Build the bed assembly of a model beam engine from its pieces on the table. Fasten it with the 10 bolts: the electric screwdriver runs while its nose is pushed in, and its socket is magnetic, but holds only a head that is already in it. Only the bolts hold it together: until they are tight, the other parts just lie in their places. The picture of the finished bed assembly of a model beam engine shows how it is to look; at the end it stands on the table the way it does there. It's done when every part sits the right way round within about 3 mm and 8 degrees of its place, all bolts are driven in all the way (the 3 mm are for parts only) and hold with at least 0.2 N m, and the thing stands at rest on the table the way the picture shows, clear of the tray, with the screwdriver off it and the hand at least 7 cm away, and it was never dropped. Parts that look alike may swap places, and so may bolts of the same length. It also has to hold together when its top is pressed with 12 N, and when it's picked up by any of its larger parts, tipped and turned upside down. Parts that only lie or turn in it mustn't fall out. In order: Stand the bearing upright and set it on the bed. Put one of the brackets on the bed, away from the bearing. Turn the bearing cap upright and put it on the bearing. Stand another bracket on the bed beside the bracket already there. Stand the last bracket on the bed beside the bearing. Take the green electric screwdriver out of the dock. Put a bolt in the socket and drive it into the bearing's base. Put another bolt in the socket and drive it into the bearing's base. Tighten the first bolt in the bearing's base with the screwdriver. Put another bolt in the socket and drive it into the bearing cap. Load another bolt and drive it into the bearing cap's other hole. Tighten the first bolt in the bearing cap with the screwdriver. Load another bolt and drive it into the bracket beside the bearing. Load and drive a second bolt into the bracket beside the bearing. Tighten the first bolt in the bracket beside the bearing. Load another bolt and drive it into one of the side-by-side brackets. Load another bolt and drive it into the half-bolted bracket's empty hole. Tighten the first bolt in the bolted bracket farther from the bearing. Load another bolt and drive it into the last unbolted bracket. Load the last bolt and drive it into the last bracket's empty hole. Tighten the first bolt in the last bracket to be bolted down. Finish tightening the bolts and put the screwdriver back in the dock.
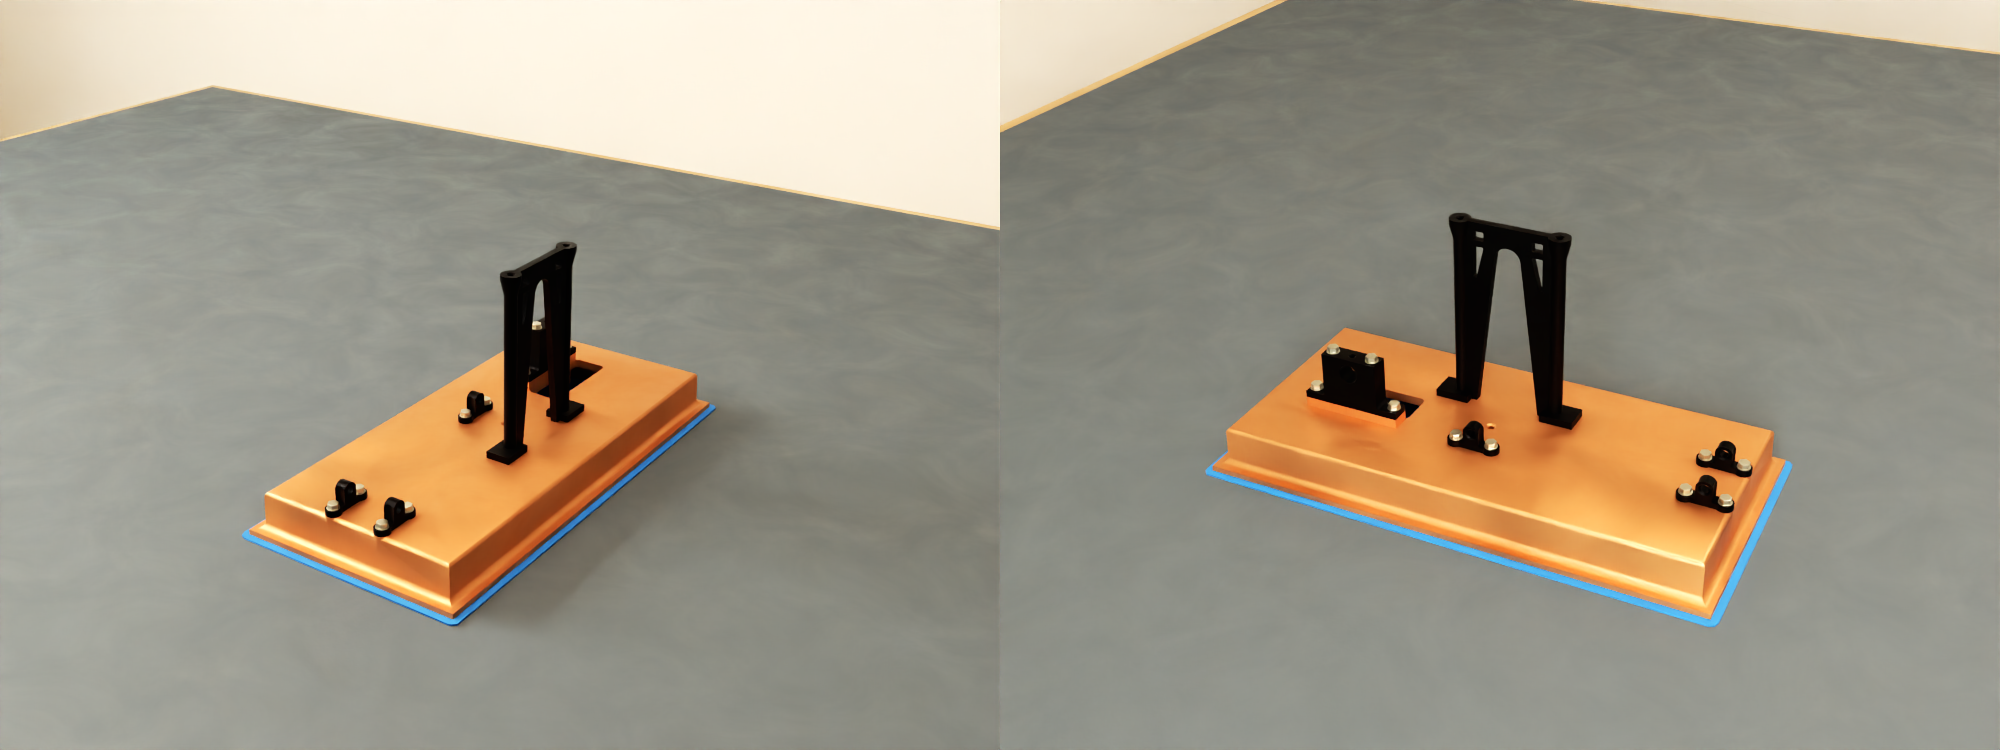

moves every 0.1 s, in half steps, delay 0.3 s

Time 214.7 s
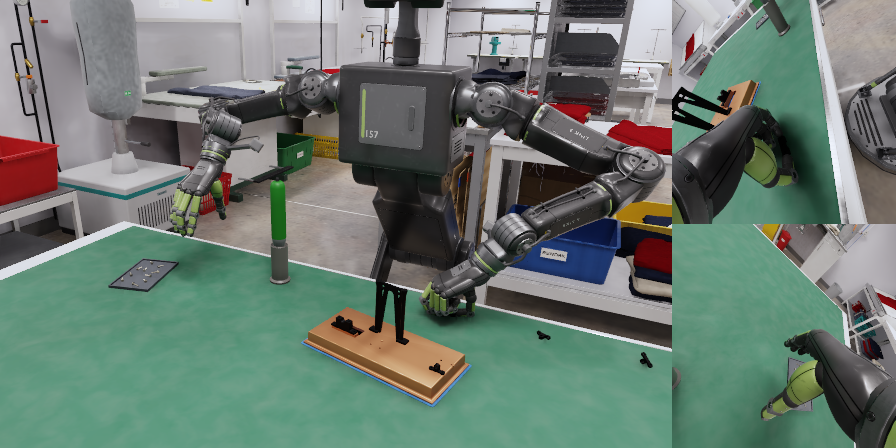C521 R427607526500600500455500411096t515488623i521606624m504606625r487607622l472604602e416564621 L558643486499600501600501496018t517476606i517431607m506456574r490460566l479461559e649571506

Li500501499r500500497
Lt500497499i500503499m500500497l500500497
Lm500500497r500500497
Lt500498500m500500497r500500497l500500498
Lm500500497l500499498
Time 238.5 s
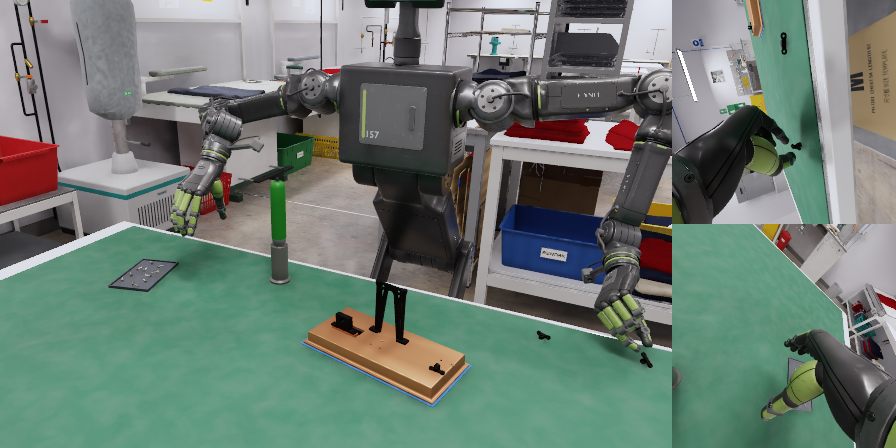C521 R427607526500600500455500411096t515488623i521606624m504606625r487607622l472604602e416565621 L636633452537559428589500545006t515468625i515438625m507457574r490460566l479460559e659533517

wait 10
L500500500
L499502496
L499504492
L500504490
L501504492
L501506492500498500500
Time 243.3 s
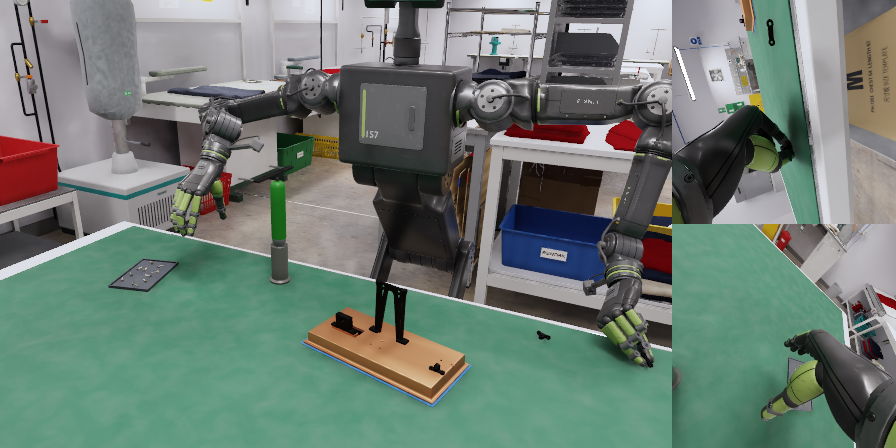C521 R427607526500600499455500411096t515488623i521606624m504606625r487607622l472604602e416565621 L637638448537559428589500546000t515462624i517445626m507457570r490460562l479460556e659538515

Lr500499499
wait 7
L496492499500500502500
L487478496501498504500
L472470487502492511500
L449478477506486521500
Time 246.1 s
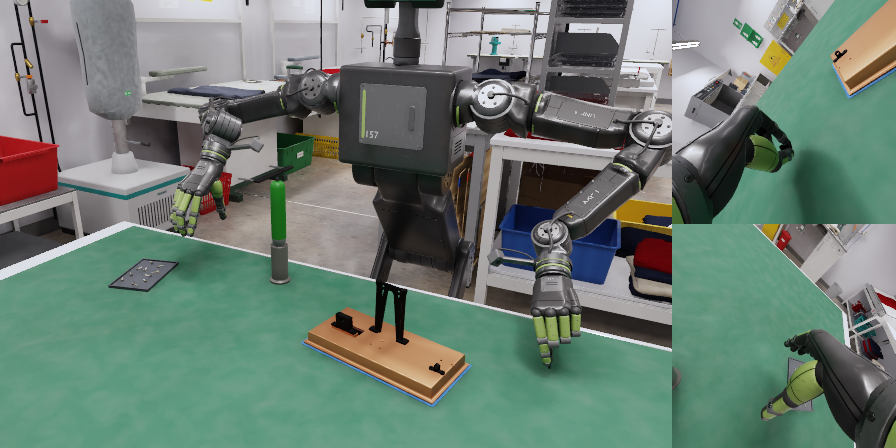C521 R427607526500600500455500411096t515488623i521606624m504606625r487607622l472604602e416565621 L589633439505592460538535586000t515461624i517445625m507456566r490458559l478459554e653553506

L457496514511480530500i500506498
L456498520511482530500
L457498523509482528500
L458498527509480528500
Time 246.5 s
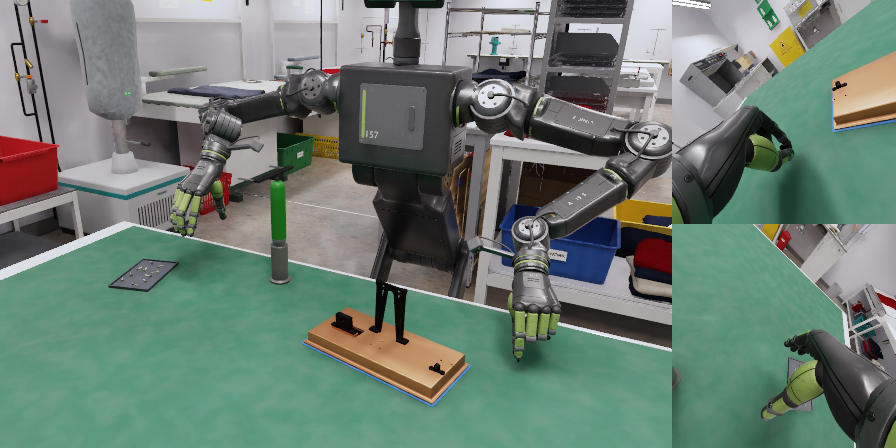C521 R427607526500600500455500411096t515488623i521606624m504606625r487607622l472604602e416565621 L577632443486593467514535593000t515461624i517445625m507456566r490458559l478459554e650559503

L462498530509480530500
L465498534509482530500e489518494
L468496541509482530500
L471496548509480530500
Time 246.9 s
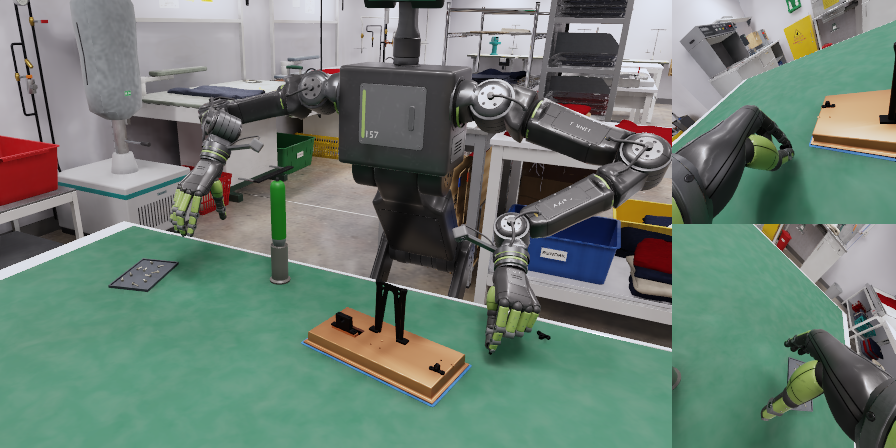C521 R427607526500600500455500411096t515488623i521606624m504606625r487607622l472604602e416565621 L568632448472592471495529596000t515461625i516445625m507456566r490458559l478459554e648564501

L474500554509480530500
L477500559509482528500
L477502561511482528500
L477504557509482528500
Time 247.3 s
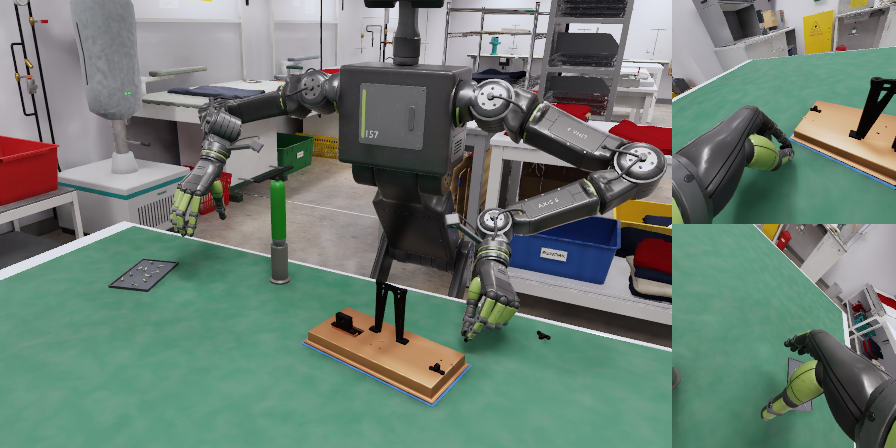C521 R427607526500600500455500411096t515488623i521606624m504606625r487607622l472604602e416564621 L559631458454584472473517595000t515461625i516445625m507456566r490458559l478459554e646570501

L482510545506486521500
L489518528504492513500
L493518515503496507500
L499510506
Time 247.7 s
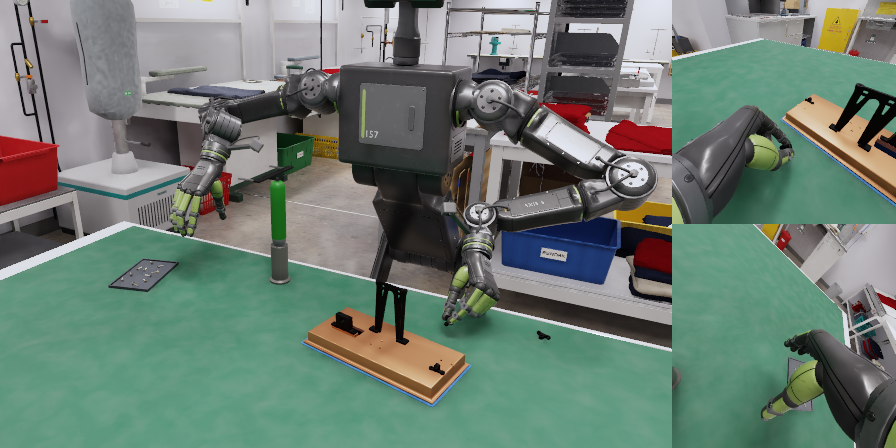C521 R427607526500600500455500411096t515488623i521606624m504606625r487607622l472604602e416565621 L554632471441575470458503591000t515461625i516445625m507456566r490458559l478459554e644577504

hold
hold
hold
L500500500t501494498
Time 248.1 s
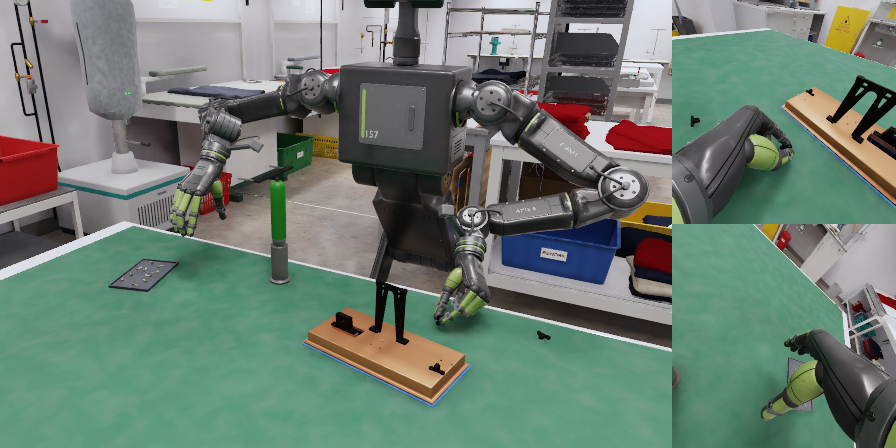C521 R427607526500600499455500411096t515488623i521606624m504606625r487607622l472604602e416565621 L553635474439573470455499589000t515461625i516445625m507456566r490458559l478459554e643580505

L500506500
L500510500e497500495
L502510502
L504508503
L506510503
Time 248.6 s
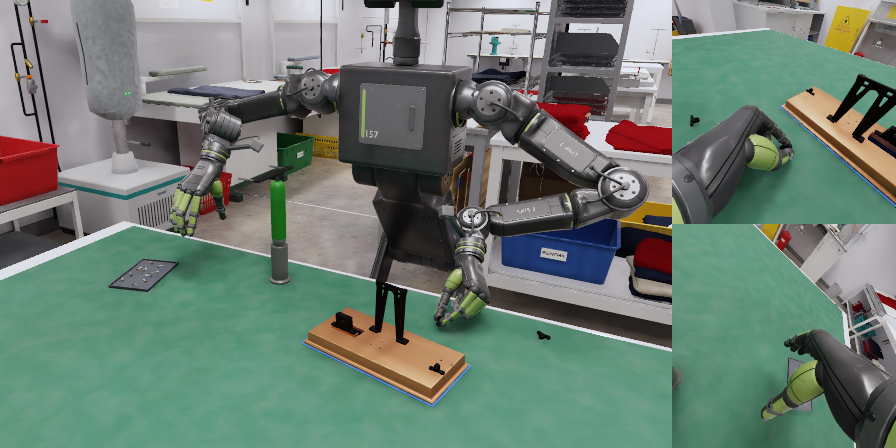C521 R427607526500600499455500411096t515488623i521606624m504606625r487607622l472604602e416564621 L553636474439573470455499589000t515461624i516444625m507456566r490458559l478459554e642580504

L506508501
L504504501
hold
hold
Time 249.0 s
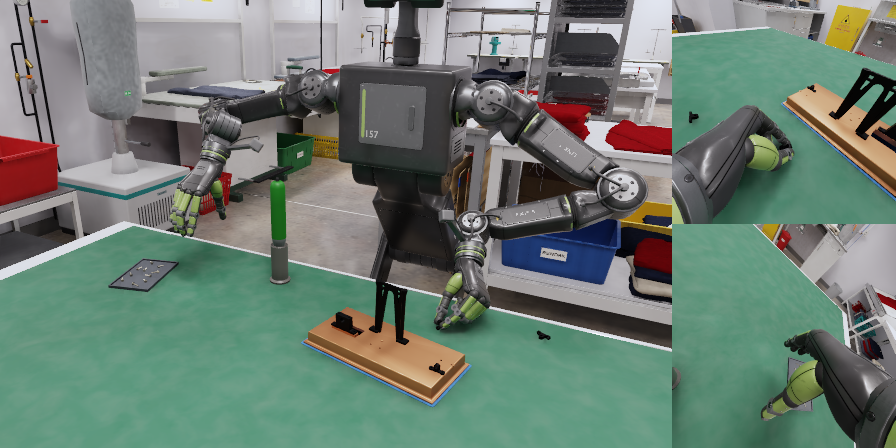C521 R427607526500600499455500411096t515488623i521606624m504606625r487607622l472604602e416564621 L553638474439573470455499589000t516461624i516444625m507456566r490458559l478459554e643580505

hold
Lt500496499i501504499
Lt500499500i500501500
Lt500501500i500499500
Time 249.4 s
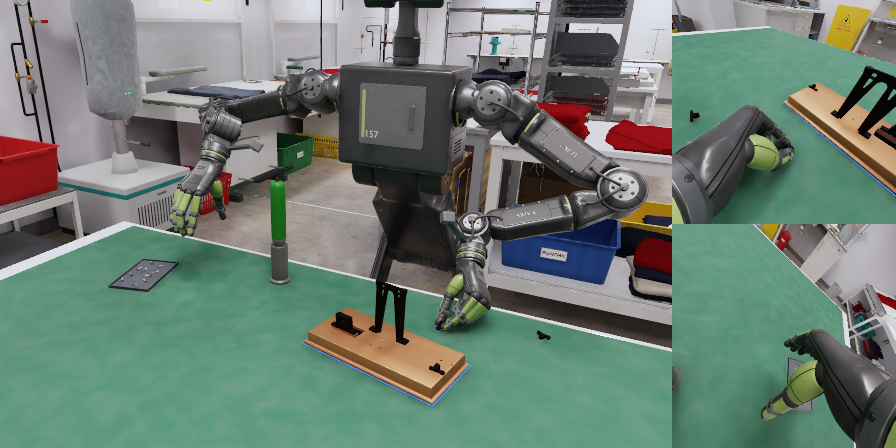C521 R427607526500600499455500411096t515488623i521606624m504606625r487607622l472604602e416564621 L554638474439573470455499589000t516461624i516444625m507456566r490458559l478459554e643580505

Lt500504500i500497500
Lt500506500i499495500
Lt499510500i499491500m500500502r500500502l500501502
L500500500t499510500i499491500m500499503r500500503l501502503
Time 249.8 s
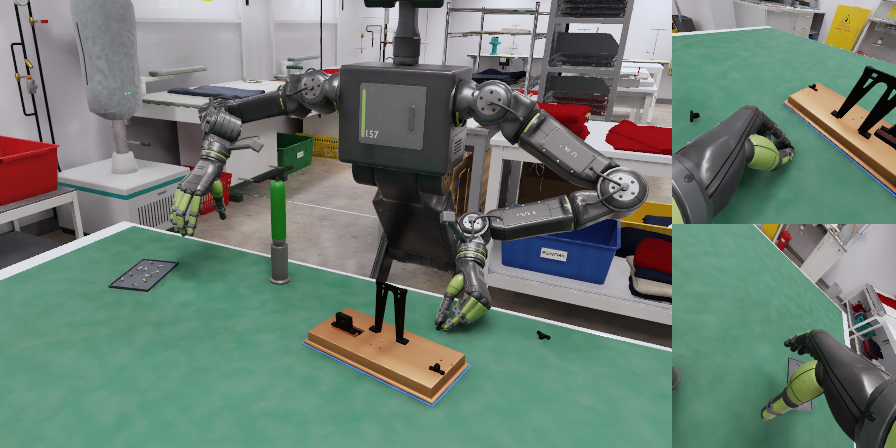C521 R427607526500600499455500411096t515488623i521606624m504606625r487607622l472604602e416564621 L554638474439573470455499589000t516462625i516443626m507456566r490458559l478459554e643580505

Lt499508499i499491499m500499504r500499503
Lt499506499m500500502r500500502l501501503
Lt498503500i499496500m500500502r500500502
L500498500t499499500i500499500m499502504r500502503l500500502
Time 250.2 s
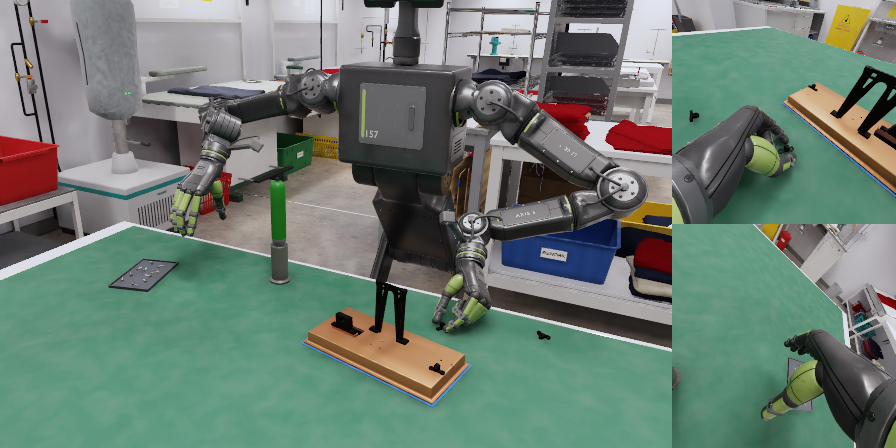C521 R427607526500600499455500411096t515488623i521606624m504606625r487607622l472604602e416564621 L553638474439573470455499589012t516472624i516435625m507455569r490458562l479461557e643580505

L502488500t500493500i501504500m500501502r500501501l500499500
L504478501m500501498r500501498l500499498
L515476507
L526480515t500497500i500502500m500500497r500500497l500500497
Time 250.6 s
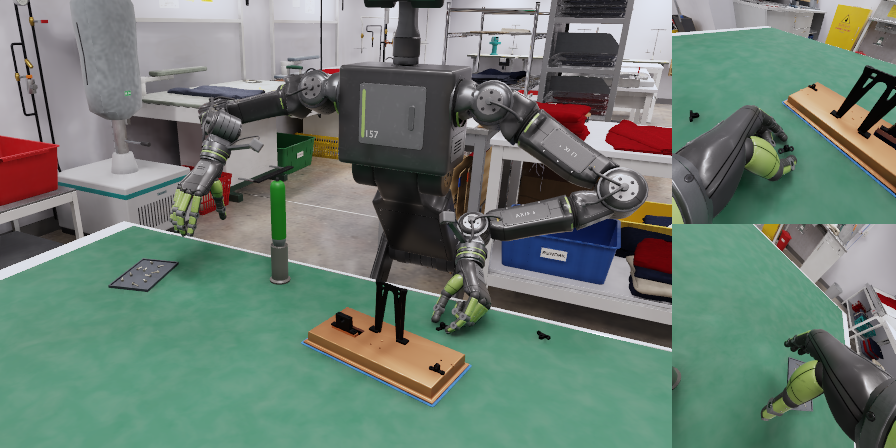C521 R427607526500600499455500411096t515488623i521606624m504606625r487607622l472604602e416564621 L554637474439573470455499589013t515472624i515433625m506456573r490459565l479461559e643580505

L528488515i500502500m500500497r500500497l500500498
L522494512t500498500m500500497l500499498
L513498506i500502500r500499498
Lt499504501i499498501m500501504r500501504l501501503
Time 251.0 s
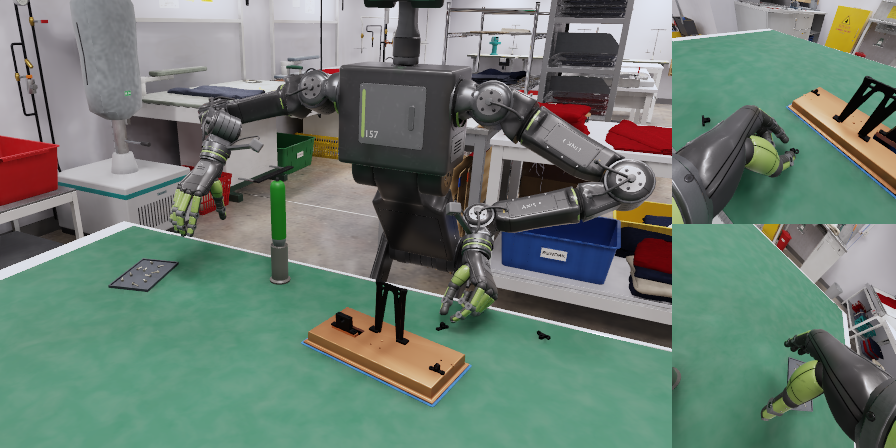C521 R427607526500600499455500411096t515488623i521606624m504606625r487607622l472604602e416564621 L558633476439573470455499589005t516467624i516437624m507456569r490459561l479461555e647575506

hold
Lm500500503r500502504
L500498500t500502500m500500502r500500502l500500502
Lm500500502r500500502
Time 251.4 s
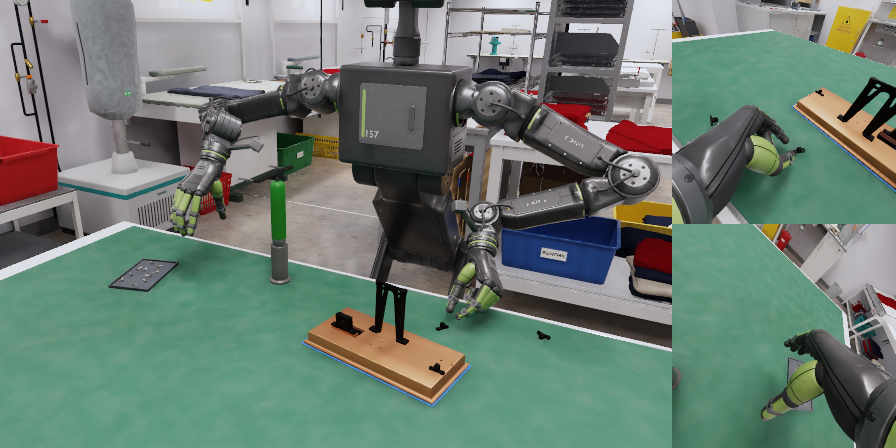C521 R427607526500600499455500411096t515488623i521606624m504606625r487607622l472604602e416564621 L560633477439573470455499589006t515468624i516437625m507457570r490460563l479461557e648573506

hold
Lm499500502r500499501l500500501
Lm499499502
hold
Lm500499501
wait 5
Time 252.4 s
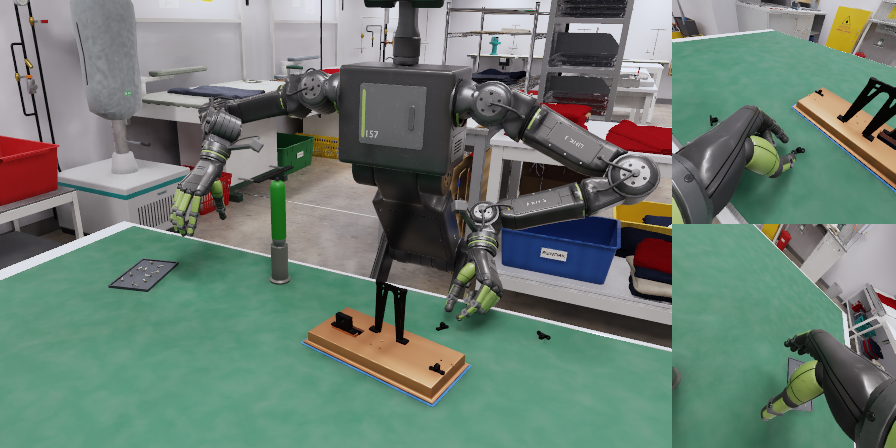C521 R427607526500600499455500411096t515488623i521606624m504606625r487607622l472604602e416564621 L560633477439573470455499589009t515470624i515436625m506456574r491460566l479461560e648573506

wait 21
L500498500500504498500t500498500i500502500
L500496500499510494500t501493498i501507498m500500498r500500499l500500499
L498496498498518487500t501487496i502513496m500500497r500500497l501500497
L495494495497526481500t501485495i502514495m500500497
L495492495498530479500t500490497i501509497m500500497r499500497
L494494497498530479500t500496499i500504499m500500497r499500497l500500497
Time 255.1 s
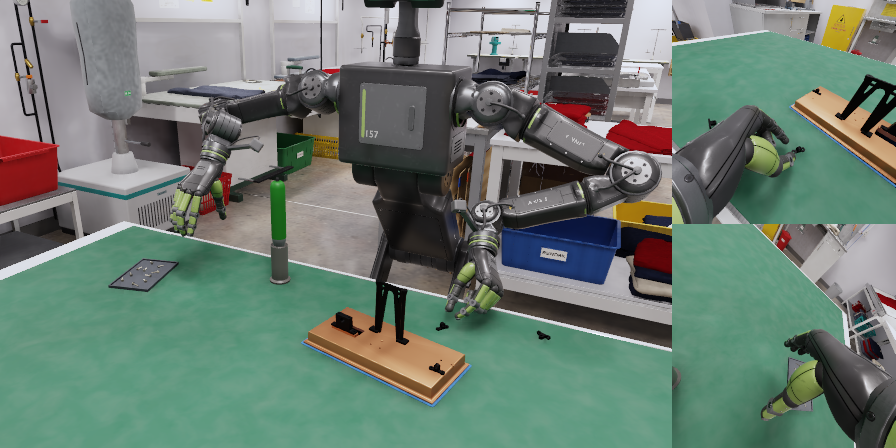C521 R427607526500600499455500411096t515488623i521606624m504606625r487607622l472604602e416564621 L559633477440576474462502593000t516464623i516443624m506456573r491460565l479461558e648571506

L494494497498530479500t500498500i500502500m500500497
L495494495498530479500t499509503i498491503m500501503r500499503l500500502
L493492495498530479500m500500505
L493494495498530479500
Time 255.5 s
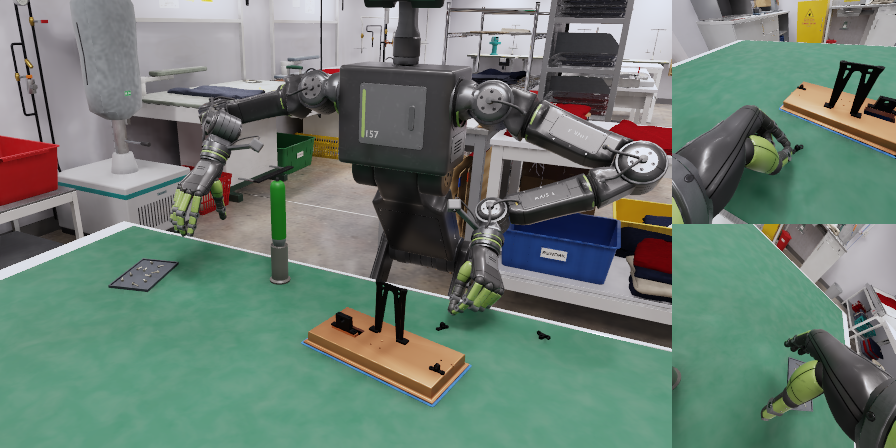C521 R427607526500600500455500411096t515488623i521606624m504606625r487607622l472604602e416564621 L558632477449585485485508599000t516459621i517447623m506456569r490460561l479461555e650566505

L492494497497530481500r500500502l500500502
L492494497498530479500i500499500
L492492497498530479500r500501501
L492494497498530479500
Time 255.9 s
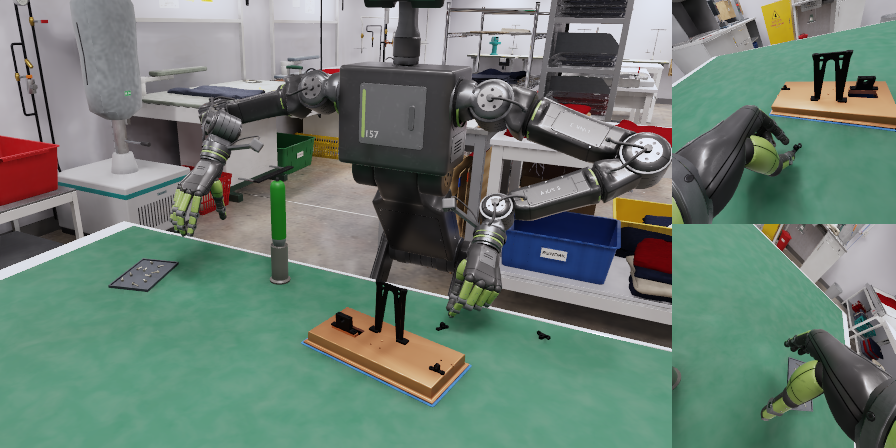C521 R427607526500600500455500411096t515488623i521606624m504606625r487607622l472604602e416564621 L557631476459591493507511599004t515467624i515439625m506456574r490459565l479461558e650563504

L492494499496530479500
L492494499497532481500
L494494499497532483500
L494494499497532483500
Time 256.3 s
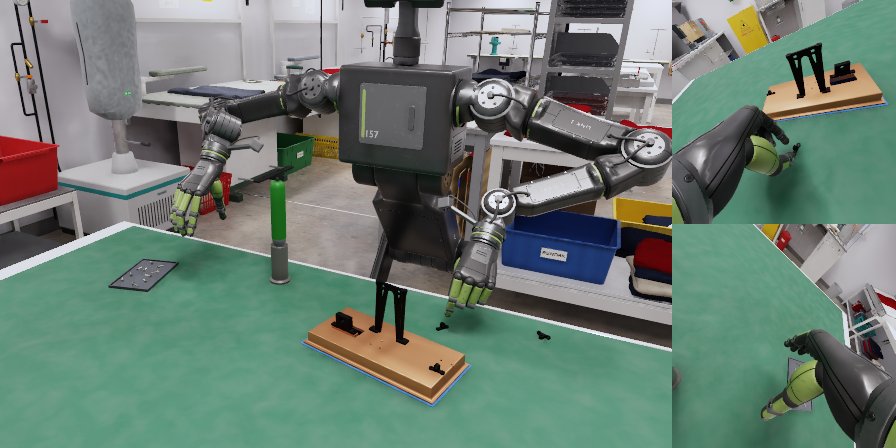C521 R427607526500600500455500411096t515488623i521606624m504606625r487607622l472604602e416564621 L556631475473596499531510594005t515468624i516439625m506456574r490460566l479461559e649561502

L494494499499532486500
L492494499498534487500
L494494497498536487500
L494496497498536487500
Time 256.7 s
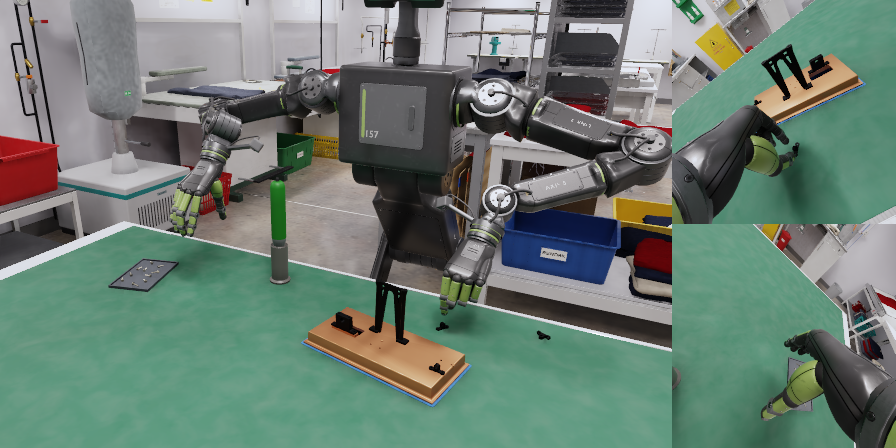C521 R427607526500600500455500411096t515488623i521606624m504606625r487607622l472604602e416564621 L555629475487599502557506582005t515468624i516439625m506456574r490460566l479461559e648560500

L494496499500536490500
L496496499499536494500
L496494497501536496500
L496494497501536496500
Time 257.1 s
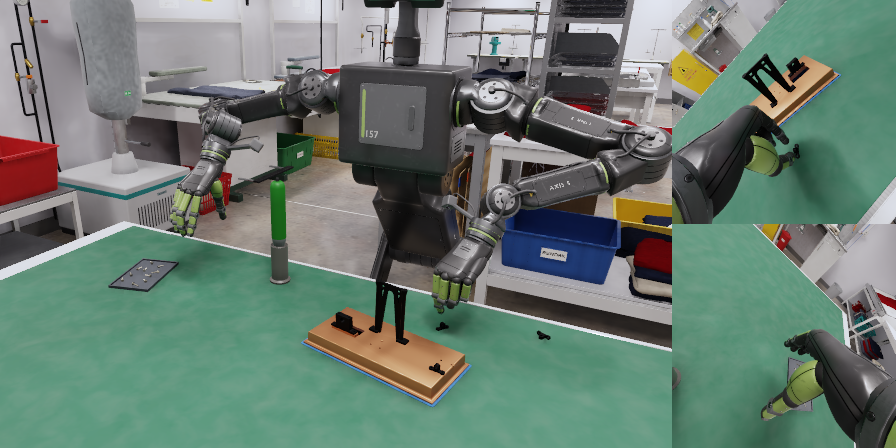C521 R427607526500600500455500411096t515488623i521606624m504606625r487607622l472604602e416564621 L554629475497600503578500563005t515468624i516439625m506456574r490460566l479461559e647559498

L496496499501536496500
L496496497503538496500e490492486
L496496497502538498500
L496496499502536500500
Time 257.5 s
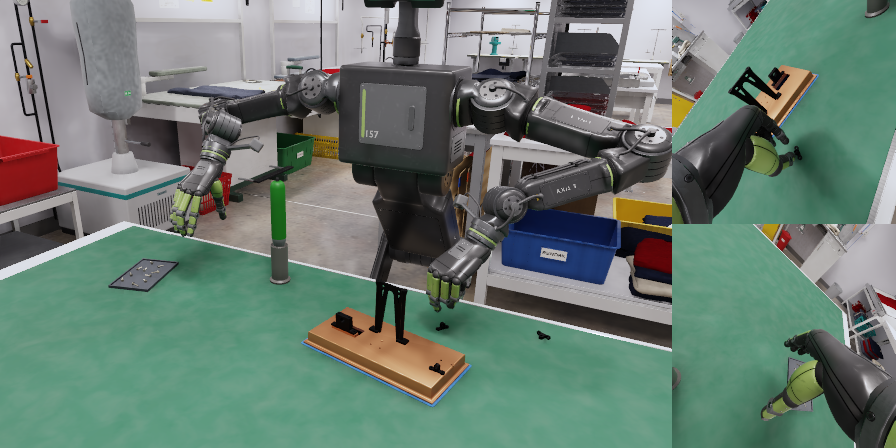C521 R427607526500600500455500411096t515488623i521606624m504606625r487607622l472604602e416564621 L553628474500600504590498543005t515468624i516439625m506456574r490460566l479461559e646558497

L496496499504536501500
L496494497504538499500
L498496500504538499500
L498496500504536501500
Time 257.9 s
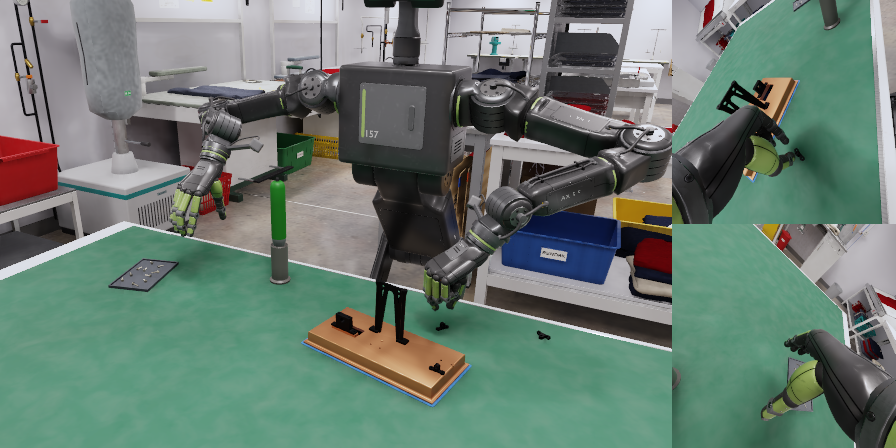C521 R427607526500600500455500411096t515488623i521606624m504606625r487607622l472604602e416564621 L552627474503600506599497512005t515468624i516439625m506456574r490460566l479461559e643557494

L498496500502536500500
L496496501502538498500
L496496499504538499500
L496498499504536499500
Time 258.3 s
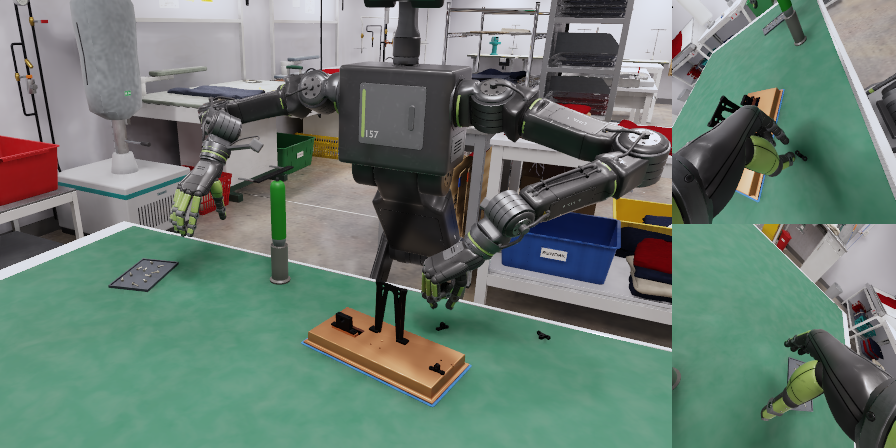C521 R427607526500600500455500411096t515488623i521606624m504606625r487607622l472604602e416564621 L551627473504600507599497488005t515468624i516439625m506456574r490460566l479461559e640558491

L498498500502536498500
L498496500502536500500e469504478
L496494499504536501500
L496494499504536499500
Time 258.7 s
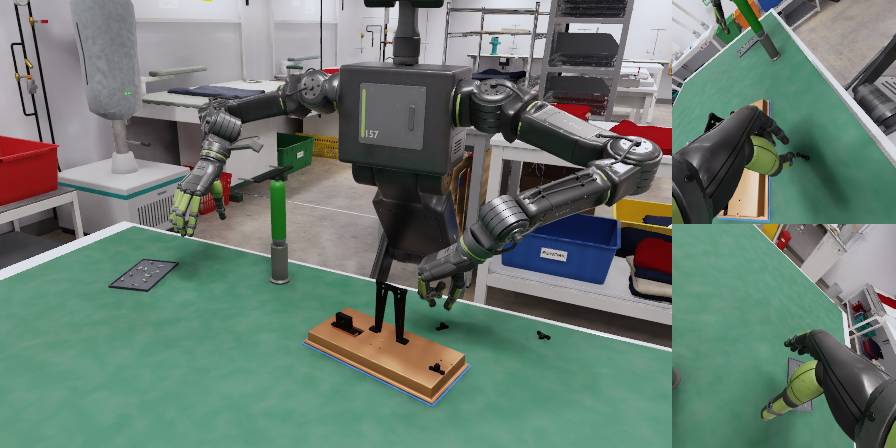C521 R427607525500600500455500411096t515488623i521606624m504606625r487607622l472604602e416564621 L550626473508599508590496457005t515468624i516439625m506456574r490460566l479461559e633562486

L498496500502536498500
L498498500502538498500
L498498500504536499500
L498498500504536499500
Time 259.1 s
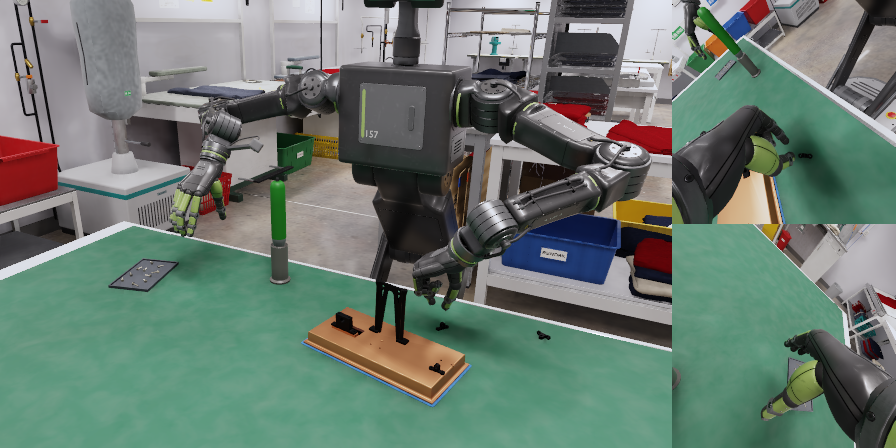C521 R427607525500600500455500411096t515488623i521606624m504606625r487607622l472604602e416564621 L550626473510599508574498433005t515468624i516439625m506456574r490460566l479461559e626563482

L498502502502536500500
L496506501502534500500
L498512500502526498500
L500524500502514498500e479506492
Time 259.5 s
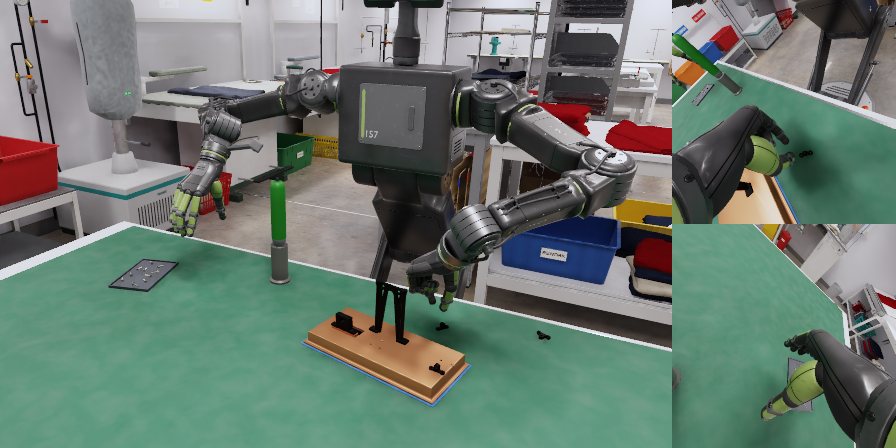C521 R427607525500600500455500411096t515488623i521606624m504606625r487607622l472604602e416564621 L549626472512599507553500415005t515468624i516439625m506456574r490460566l479461559e618565478

L502526502
hold
hold
hold
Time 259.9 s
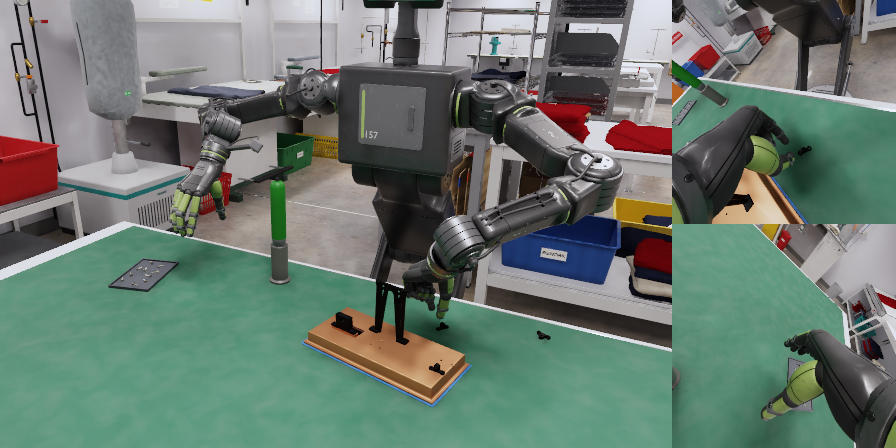C521 R427607526500600500455500411096t515488623i521606624m504606625r487607622l472604602e416565621 L548630472514599507541501409005t515468624i516439625m506456574r490460566l479461559e613566477

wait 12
L502500500
L504504503
L506506503
L508506503
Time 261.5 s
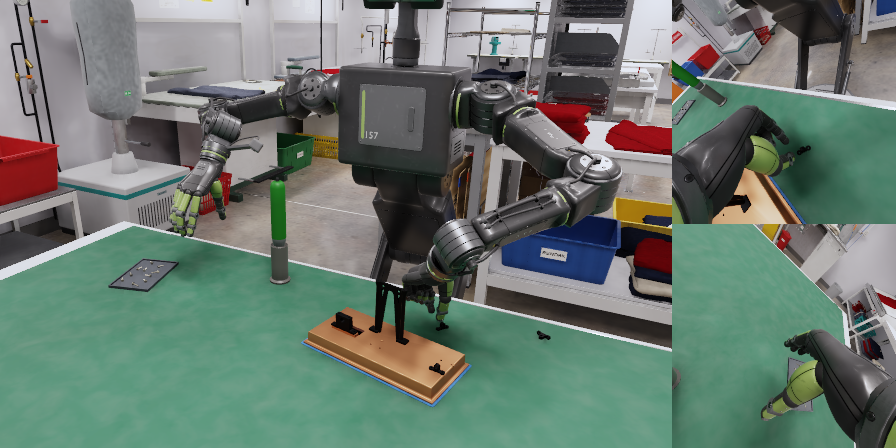C521 R427607526500600500455500411096t515488623i521606624m504606625r487607622l472604602e416565621 L548631472514599507542501409005t515468624i516439625m506456574r490460566l479461559e613567476

L509508504
L509508504
L508508503
L508506503
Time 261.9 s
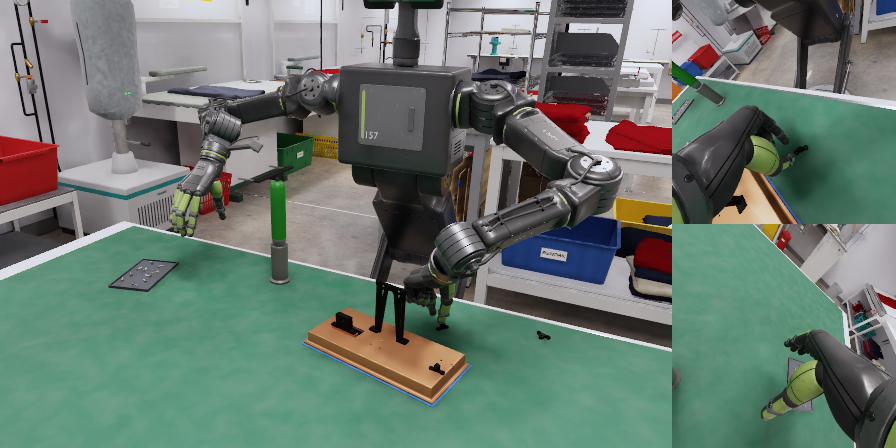C521 R427607526500600500455500411096t515488623i521606624m504606625r487607622l472604602e416565621 L550633473514599507542501409005t515468624i516439625m506456574r490460566l479461559e614567477

L508506503498500500500
L508508503
L508508501
L508506501
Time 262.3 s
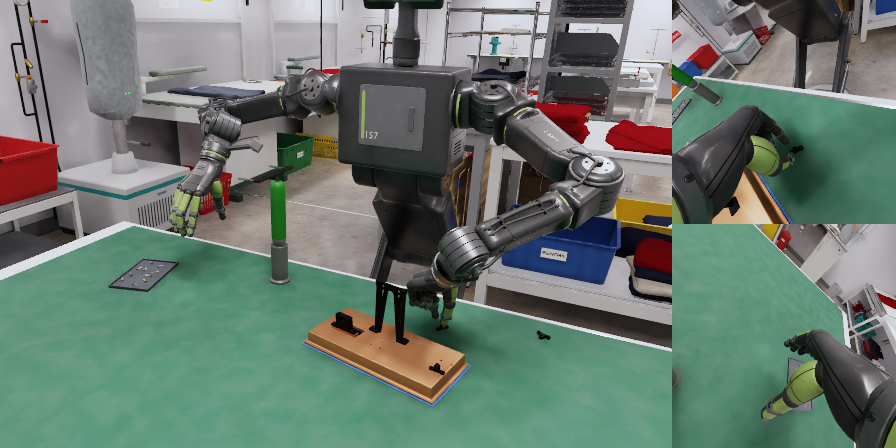C521 R427607526500600500455500411096t515488623i521606624m504606625r487607622l472604602e416565621 L551635473514599507542500409005t515468624i516439625m506456574r490460566l479461559e615568478

L508508503
L506508503
L502510502
L500508500
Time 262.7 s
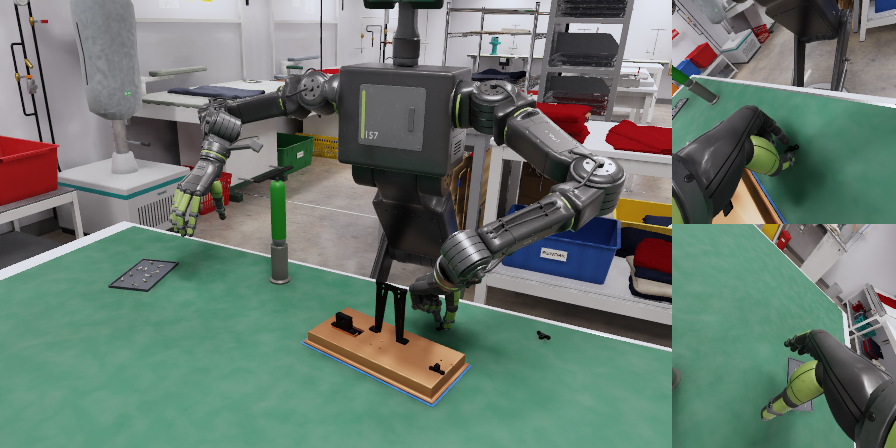C521 R427607526500600500455500411096t515488623i521606624m504606625r487607622l472604602e416565621 L552636473514599506542500409005t515468624i516439625m506456574r490460566l479461559e616568478

L502498500
L502498502
hold
hold
hold
